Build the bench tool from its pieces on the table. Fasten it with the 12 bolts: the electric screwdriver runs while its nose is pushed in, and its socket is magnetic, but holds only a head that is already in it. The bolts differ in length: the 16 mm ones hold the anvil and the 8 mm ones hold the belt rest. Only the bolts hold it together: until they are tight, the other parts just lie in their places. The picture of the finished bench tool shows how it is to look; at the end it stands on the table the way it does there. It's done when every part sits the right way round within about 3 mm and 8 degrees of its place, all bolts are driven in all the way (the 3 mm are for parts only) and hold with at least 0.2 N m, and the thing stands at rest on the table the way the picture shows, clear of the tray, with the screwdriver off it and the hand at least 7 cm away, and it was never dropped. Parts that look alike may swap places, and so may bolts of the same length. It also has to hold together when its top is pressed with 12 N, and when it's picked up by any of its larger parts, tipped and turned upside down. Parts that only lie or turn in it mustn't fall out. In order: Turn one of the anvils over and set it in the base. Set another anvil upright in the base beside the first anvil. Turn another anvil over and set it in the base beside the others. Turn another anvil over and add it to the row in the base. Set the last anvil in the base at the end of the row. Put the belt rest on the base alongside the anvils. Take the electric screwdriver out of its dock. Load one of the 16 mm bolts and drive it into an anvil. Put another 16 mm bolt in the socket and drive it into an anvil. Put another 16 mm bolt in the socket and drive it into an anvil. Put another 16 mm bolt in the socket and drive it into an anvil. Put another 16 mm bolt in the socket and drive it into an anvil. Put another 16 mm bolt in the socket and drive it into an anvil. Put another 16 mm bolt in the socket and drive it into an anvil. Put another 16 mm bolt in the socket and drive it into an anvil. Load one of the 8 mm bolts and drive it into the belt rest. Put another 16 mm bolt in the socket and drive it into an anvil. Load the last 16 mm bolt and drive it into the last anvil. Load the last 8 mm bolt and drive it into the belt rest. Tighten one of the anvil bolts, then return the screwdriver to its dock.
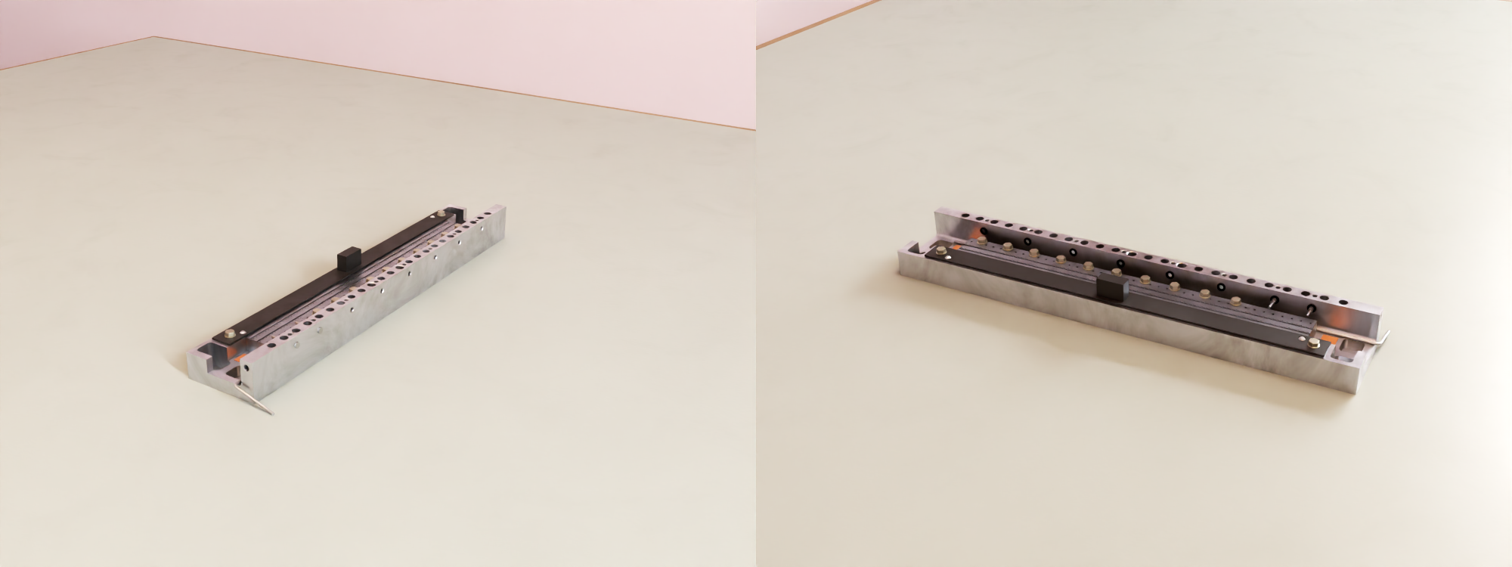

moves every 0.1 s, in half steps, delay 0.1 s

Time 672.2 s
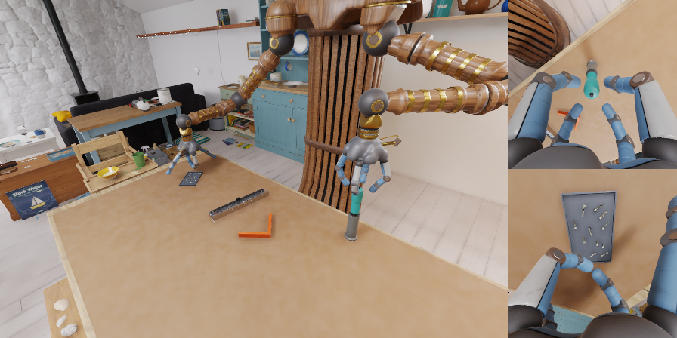C529 R398667571497600505443494582004t500488663i646500657m500512663r354500658e472591643 L583620427500600500582500443066t500543679i543500678m500457679r457500679e688546428

L502538502
L503528503
L501518504
L500508502
hold
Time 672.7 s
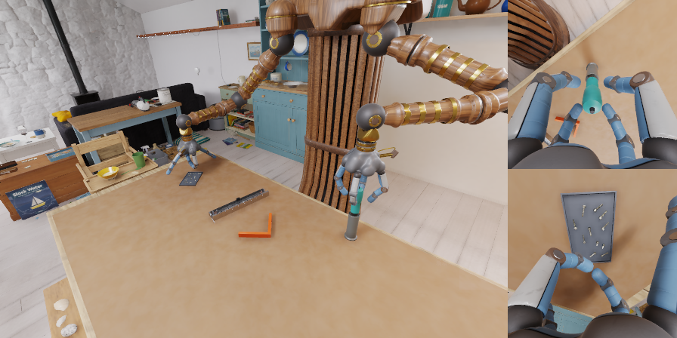C529 R398667571497600505443494582004t500488663i646500657m500512663r354500658e472591643 L583630427499600500582500443066t500543679i543500678m500457679r457500679e687551430

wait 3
Lt500499500r501500500
Lt500495500i496500500m500504500r504500500
hold
Lt500495500i496500500m500504500r504500500
Lt500495500i496500500m500504500r504500500
Lt500495500i496500500m500504500r504500500
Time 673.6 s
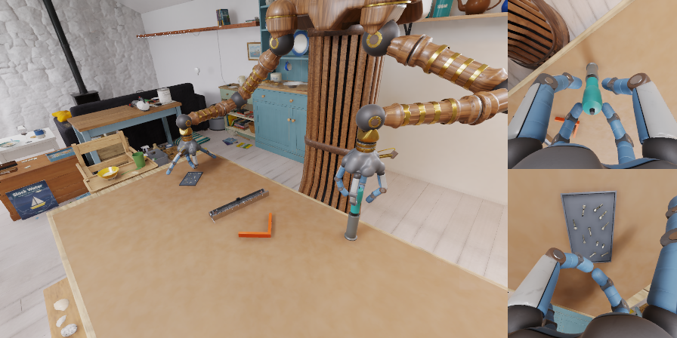C529 R398667571497600505443494582004t500488663i646500657m500512663r354500658e472591643 L583630427499600500582500443057t500538679i539500679m500461679r461500679e687551430

Lt500495500i496500500m500504500r504500500
Lt500495500i496500500m500504500r504500500
Lt500495500i496500500m500504500r504500500
Lt500495500i496500500m500504500r505500500
Lt500495500i496500500m500504500r505500500
